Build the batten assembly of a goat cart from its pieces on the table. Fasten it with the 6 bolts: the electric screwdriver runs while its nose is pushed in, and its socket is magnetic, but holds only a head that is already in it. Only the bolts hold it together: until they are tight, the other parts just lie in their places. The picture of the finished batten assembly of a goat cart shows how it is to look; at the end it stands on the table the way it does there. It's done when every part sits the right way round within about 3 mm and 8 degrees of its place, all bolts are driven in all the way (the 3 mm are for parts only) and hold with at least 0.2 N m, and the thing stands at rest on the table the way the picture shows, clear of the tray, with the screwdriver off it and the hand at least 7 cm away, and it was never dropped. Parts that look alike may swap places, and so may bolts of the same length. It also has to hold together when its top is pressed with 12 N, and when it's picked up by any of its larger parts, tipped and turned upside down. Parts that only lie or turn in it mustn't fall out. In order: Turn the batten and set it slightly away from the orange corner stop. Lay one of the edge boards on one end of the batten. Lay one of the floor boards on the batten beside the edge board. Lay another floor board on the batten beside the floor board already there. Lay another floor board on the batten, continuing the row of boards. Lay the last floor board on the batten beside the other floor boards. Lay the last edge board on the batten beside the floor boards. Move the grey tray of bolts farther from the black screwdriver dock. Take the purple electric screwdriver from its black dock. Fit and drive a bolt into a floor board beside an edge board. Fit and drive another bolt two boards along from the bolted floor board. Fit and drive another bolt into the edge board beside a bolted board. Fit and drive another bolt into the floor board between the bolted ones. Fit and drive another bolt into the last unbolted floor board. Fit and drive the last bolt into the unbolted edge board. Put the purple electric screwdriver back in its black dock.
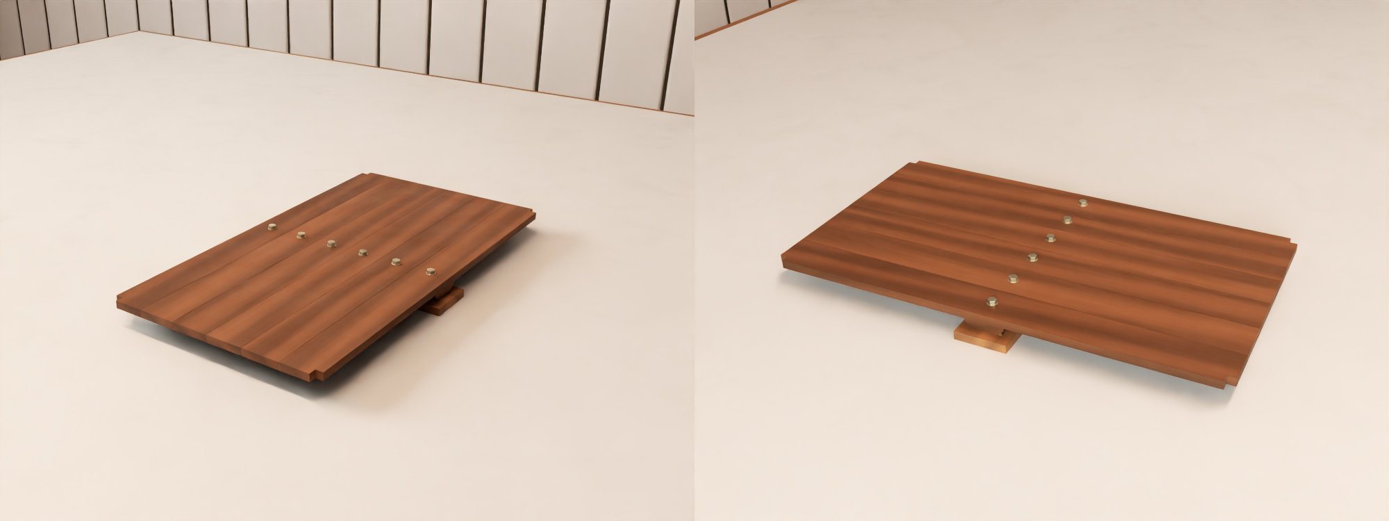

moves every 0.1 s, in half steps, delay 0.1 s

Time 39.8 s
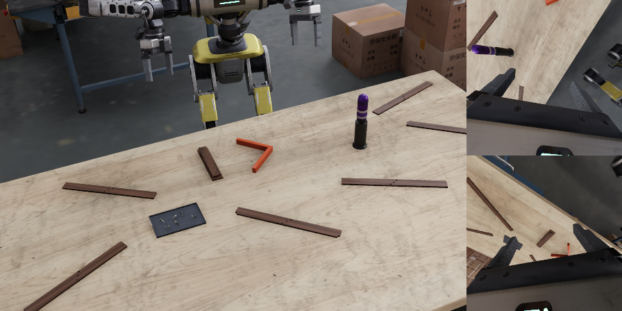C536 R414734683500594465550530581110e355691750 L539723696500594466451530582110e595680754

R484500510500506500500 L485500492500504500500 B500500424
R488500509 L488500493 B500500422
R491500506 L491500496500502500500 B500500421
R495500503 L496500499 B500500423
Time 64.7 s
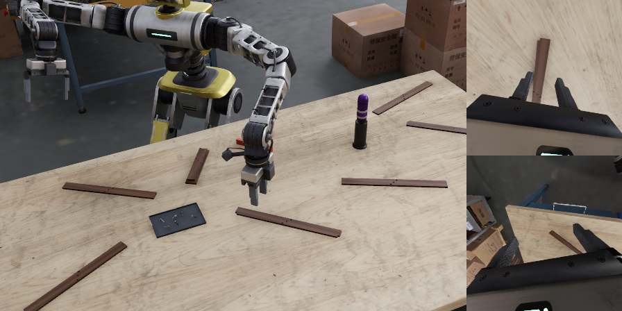C536 R332734653486594469579530554110e308686735 L500775562500600500542500591046e516705630

L511550487499492498500
L503542497
L500524500
L500510500
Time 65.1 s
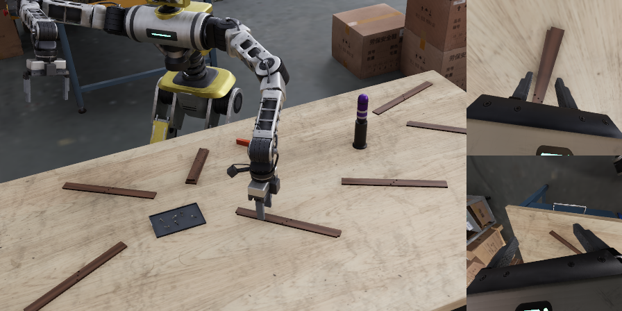C536 R332734653486594469579530554110e308686735 L502784560500600500539499592046e513710629

hold
hold
hold
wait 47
L498488501e502486499
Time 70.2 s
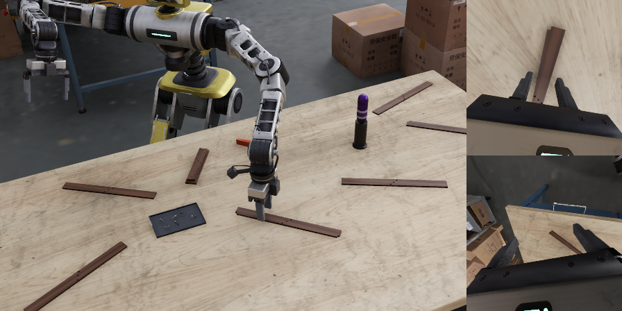C536 R332734653486594469579530554110e308686735 L502785560501600500539500592046e513710629

L498470501
L490448511501498502500
L482434526
L468434544501498504500
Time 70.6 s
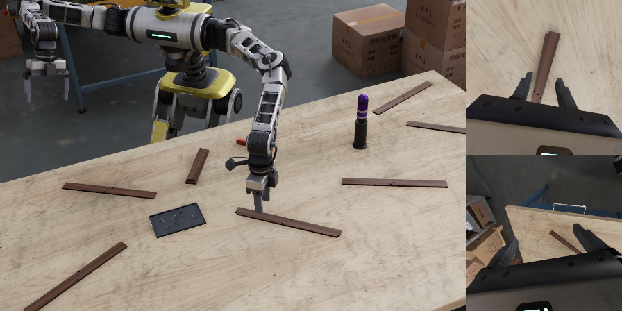C536 R332734653486594469579530554110e308687735 L500774563500600500538500592046e517704631

L454442560502498506500
L448446570503498505500
L447448574503498505500e537478531
L445448573503498505500
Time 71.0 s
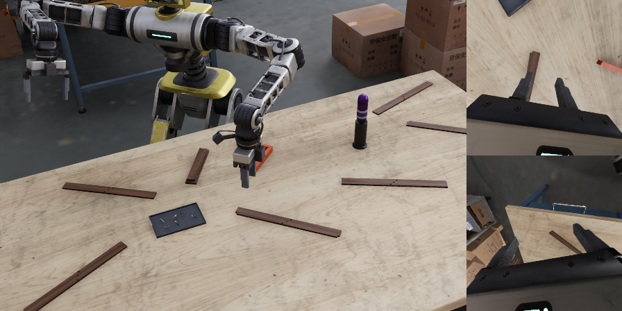C536 R332734653486594469579530554110e308687735 L489762578496600501537501593046e528698639

L442448569503498505500
L439448568503498505500
L440446570503498505500
L444446571503496505500
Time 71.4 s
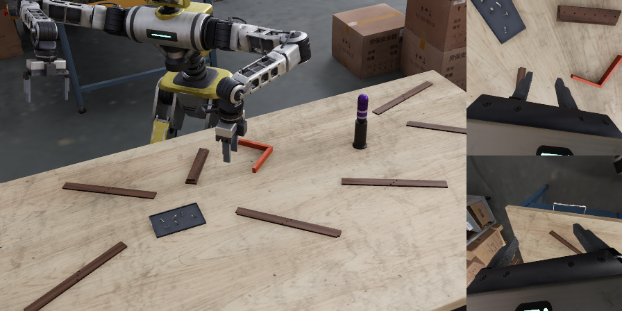C536 R332734653486594469579530554110e308686735 L476750593492600502535501593046e532696643

L448446570503496505500
L449446565503498505500e501480504
L449448563503498505500
L458460551503498505500
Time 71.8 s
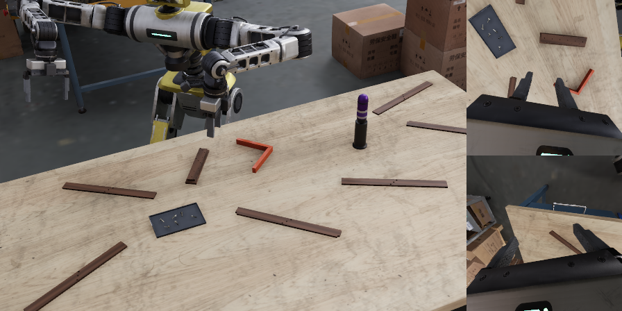C536 R332734653486594469579530554110e308686735 L465738608489599503533501594046e532692644

L472476534
L486488516
L495496505
hold
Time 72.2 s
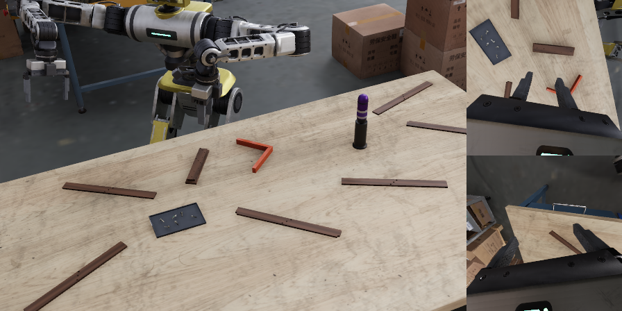C536 R332734653486594469579530554110e308686735 L461734613487599504533500595046e532691644

hold
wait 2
R501500498 L502500499 B500500505
R508500490500498500500 L511500503500498500500 B500500516
R519500476500494500500 L527500507500494500500 B500500531
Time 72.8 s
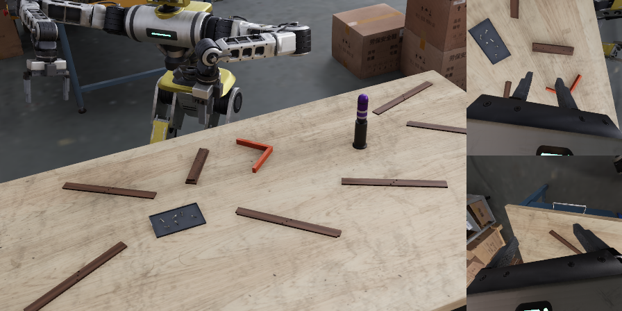C536 R334734650487594468577530556110e308686731 L465734614487599504530500595046e534692646

R530500465500490500500 L542500511500490500500 B500500545
R538500463500488500500 L547500514500488500500 B500500556
R535500468500488500500 L541500516500488500500 B500500564
R531500475500490500500 L533500516500492500500 B500500569
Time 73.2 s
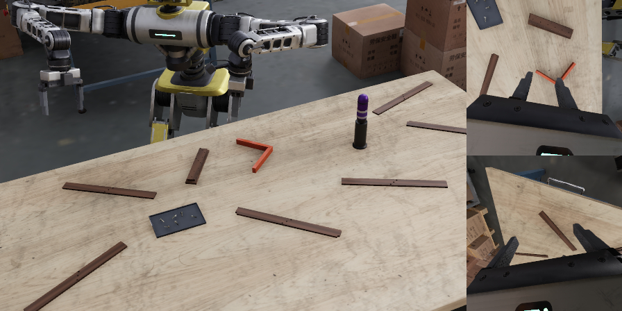C536 R357734628495594466561530574110e314684702 L492734624486599501506500600046e552696671

R523498484498494501500 L523500515500494500500 B500500571
R514500492 L513500509 B500500570
R501500498 L502500501 B500500565
R490500503500502500500 L492500494502502499500 B500500557
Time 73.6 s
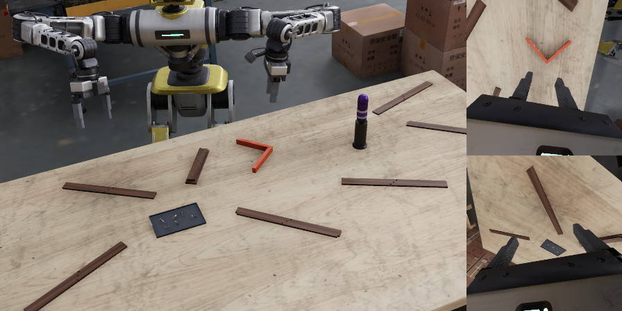C536 R384734612503594466541530586110e325683674 L516734641486599497482500598046e563698701

R477500508500504500500 L484500486502504499500 B500500546
R468500513500508500500 L475500478500508500500 B500500534
R459500517500510500500 L469500471500510500500 B500500520
R451500519500510500500 L466500468500512500500
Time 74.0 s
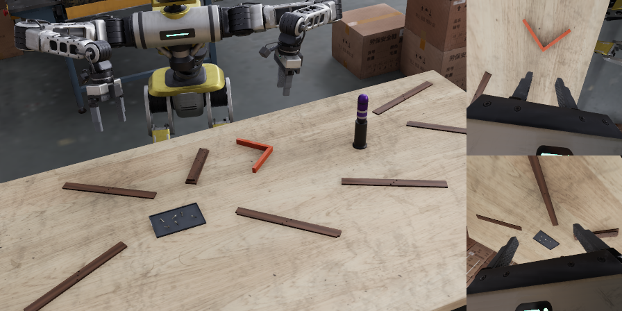C536 R391734609505594466537530588110e327685666 L521735646487599497476500597046e564695709

R453500517500510500500 L466500468500512500500e485474460
R464500514500508500500e478504527 L475498476500508500500
R482500509500506500500 L488498487
R495500503 L495502495498502501500
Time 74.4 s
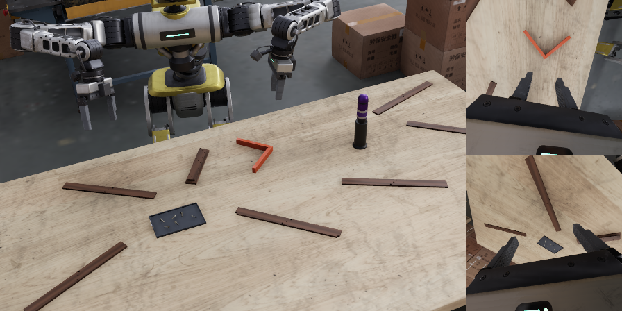C536 R383734612503594465542530585110e322686672 L516734641486599498482499598046e562690702

R498502501
L500500500500500500500
hold
hold
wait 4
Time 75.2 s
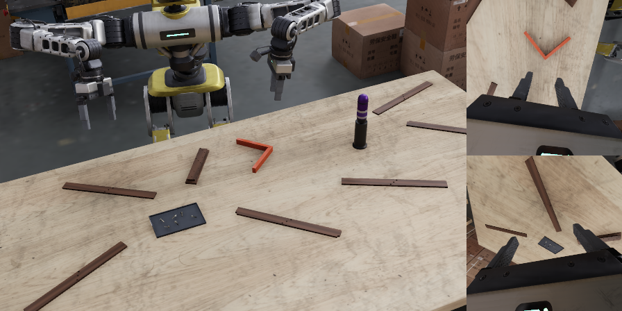C536 R383734613503594465542530585110e322686672 L515735641486599498482500598046e562691702

hold
L506504507500494500500
L517508516498484501500
L535516530496468501500
L553526544496450501500
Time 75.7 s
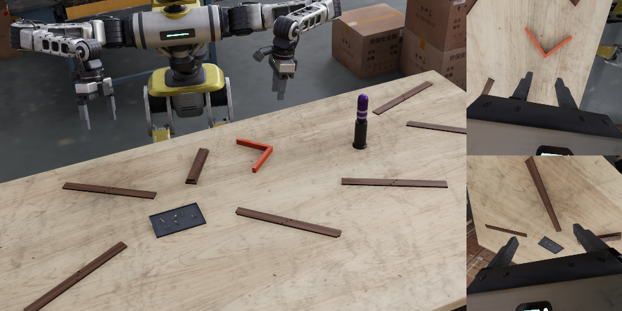C536 R383734612503594465542530585110e322686672 L519737644486599494470501595046e564694708

L566532555496438499500
L572532561494434500500
L577532562494432500500
L578534560496432499500
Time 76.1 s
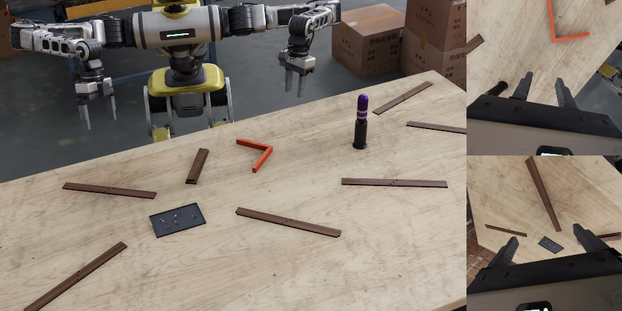C536 R383734613503594465542530585110e322686672 L535744657492598484428505569046e566709730

L580534553496432501500e479564584
L585532546494434502500
L589532538496434499500
L596534532496436499500e475532546
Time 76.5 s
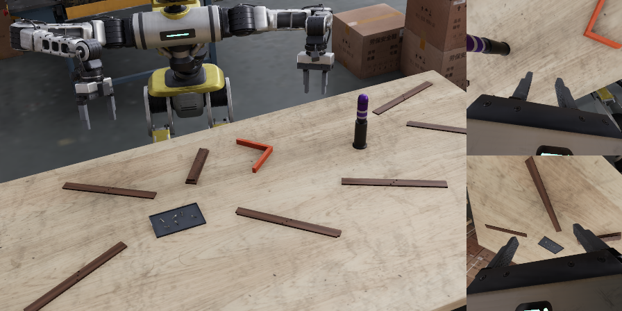C536 R383734613503594465542530585110e322686672 L554751667501598478403506523046e561721747

L600532525496438499500
L602528518496440499500e488514518
L602526510496444499500
L604528503496446499500
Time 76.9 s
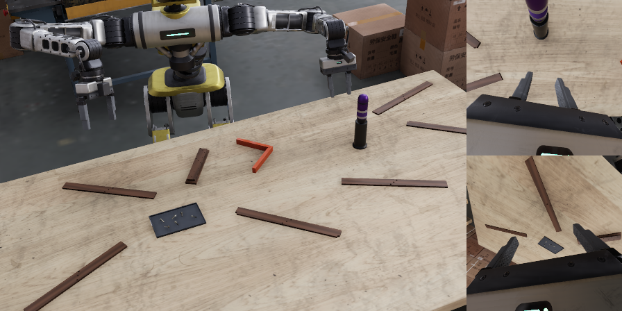C536 R383734613503594465542530585110e322686672 L577758671511597477403506477046e558724752

L605530499496446499500e508496483
L603526497496448499500
L602524493495450497500
L603524491495452497500e520480459
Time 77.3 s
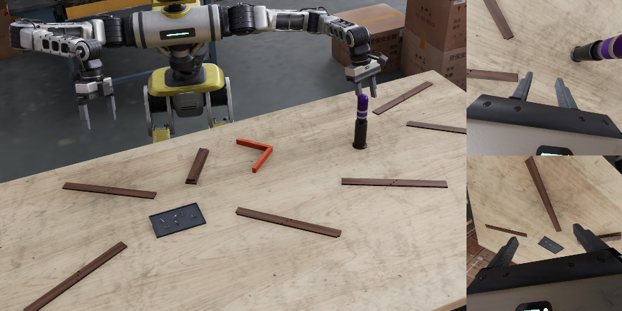C536 R383734613503594465542530585110e322686672 L600764671520596480420504440046e560722747

L605524491496452499500
L601524492496452499500
L595526493496452499500
L592530494496456499500
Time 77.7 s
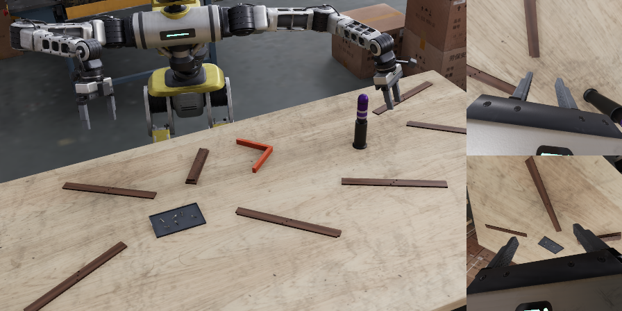C536 R383734613503594465542530585110e322686672 L622770670525596486447502415046e565714735

L575538494495464497500
L550548493497478497500
L526550495499490498500e501486448
L511542495
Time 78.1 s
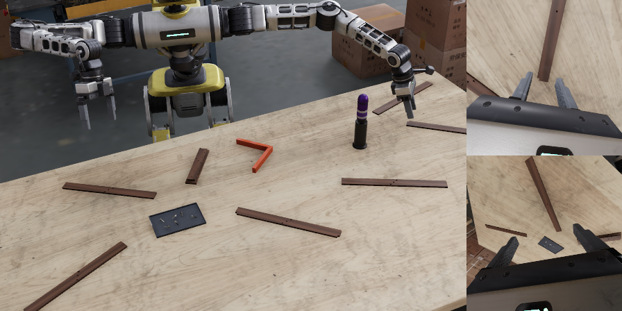C536 R383734612503594465542530585110e322687672 L634780670528595490464501407046e566707721

L503528495
L501510496498500499500
L499502498
hold
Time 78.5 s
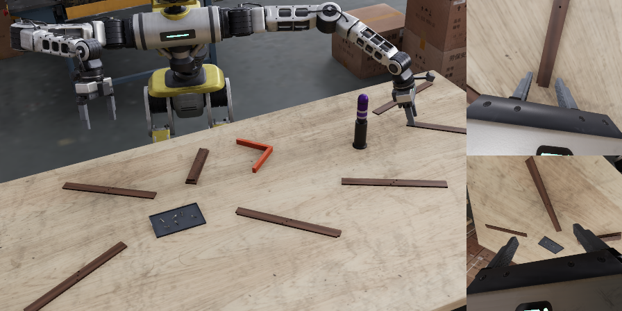C536 R383734612503594465542530585110e322687672 L634784669529595489465500406046e566707719

hold
hold
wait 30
L502504499
L506510498
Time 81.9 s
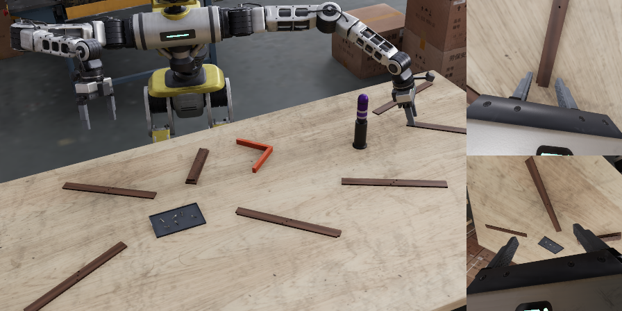C536 R383734613503594465542530585110e322687672 L634784669529595489465500406046e566707719

L508514498
L504512501
L502508499
L500508500
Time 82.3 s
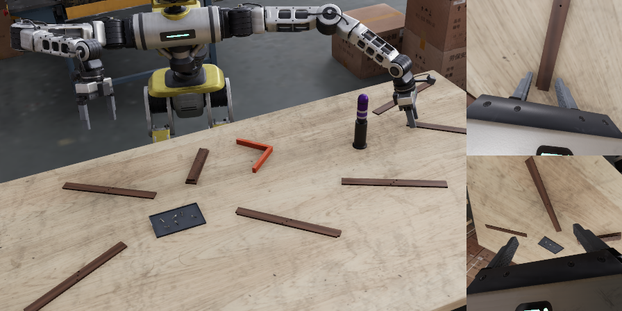C536 R383734613503594465542530585110e322687672 L635787669529595489465500406046e566708715

L499508498
hold
hold
hold
L500500500500500500469
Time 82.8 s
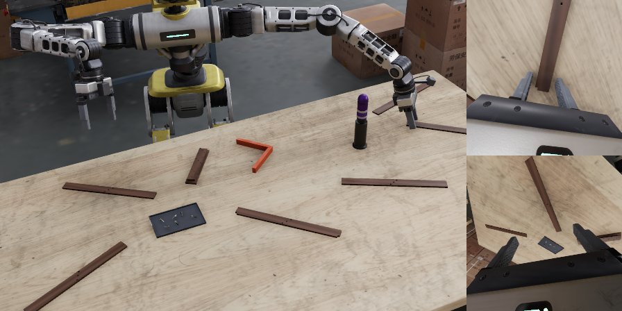C536 R383734613503594465542530585110e322687672 L635788669529595489465500406046e566708715

hold
hold
hold
L500494500e500506508
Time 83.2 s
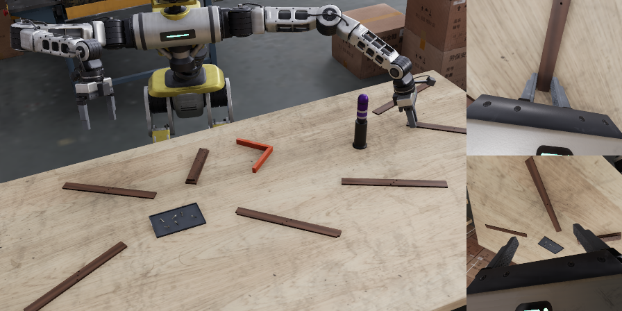C536 R383734613503594465542530585110e322687672 L635788669529595489465500406028e566708715

L500480500
L500460500
L499444498
L501444498
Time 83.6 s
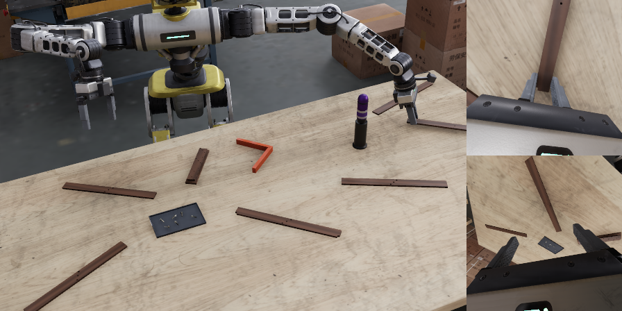C536 R383734613503594465542530585110e322687672 L635782669529595489465500406028e566708720

L502458499
L502476499
L502490499
L500498500
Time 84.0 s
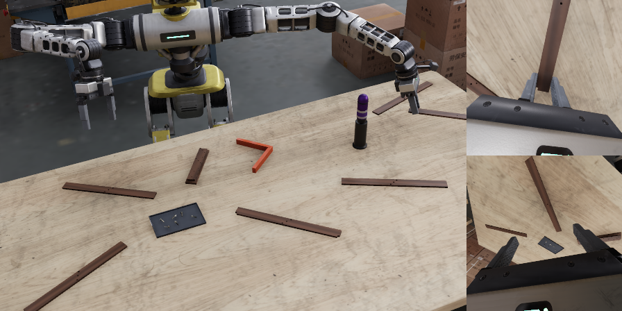C536 R383734613503594465542530585110e322687672 L635774668529595489465500406028e566708721

hold
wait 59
L500498500
L500486500
L500468500
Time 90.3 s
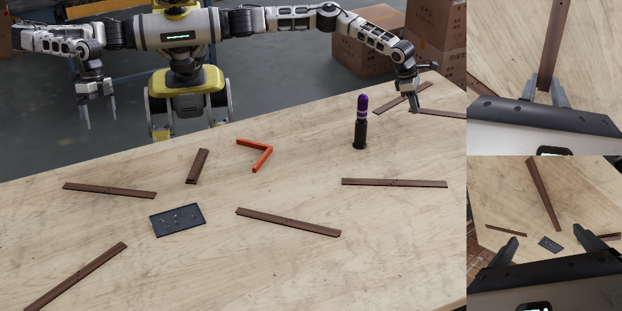C536 R383734613503594465542530585110e322687672 L635773668529595489465500406028e566708722

L500442500
L500418500
L501404502
L501402504
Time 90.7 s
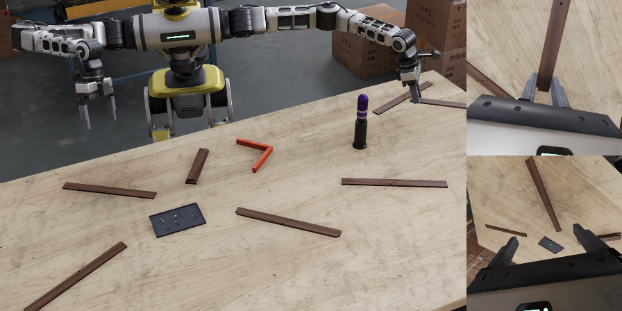C536 R383734613503594465542530585110e322687672 L635758668529595489465500407028e566707724

L499400502
L498400501
L491400496500504500500
L480404493501508502500
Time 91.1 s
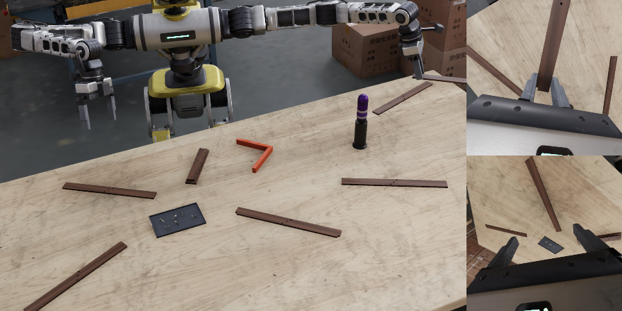C536 R383734613503594465542530585110e322687672 L635736669529595489464500407028e566702720

L452428482498520507500
L421456469495532514500
L405480461494538516500
L397496457492540517500
